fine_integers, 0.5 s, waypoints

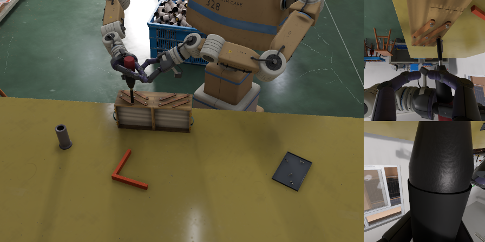R 590 -68 1052, 52 86 0, -86 52 1, 0, tips 0 24 142, 0 31 157. L 497 -135 981, 55 -67 -50, 77 64 0, 11, tips 0 14 130, 0 -14 130. Base. Camera 1282 576 1781, -60 -39 -70, -56 83 1
59042,-6810,105170,-7988,14261,8048,0,0,2420,14242,0,3080,15748,49655,-13530,98091,9084,19377,-5250,1139,0,1417,13000,0,-1383,13047,0,0,0

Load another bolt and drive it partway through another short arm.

59047,-6819,105134,-7991,14192,8049,0,1200,5732,10835,-1100,-3114,13447,49668,-13532,98082,9090,19376,-5240,1114,0,1398,12986,0,-1388,13039,-2,5,-2
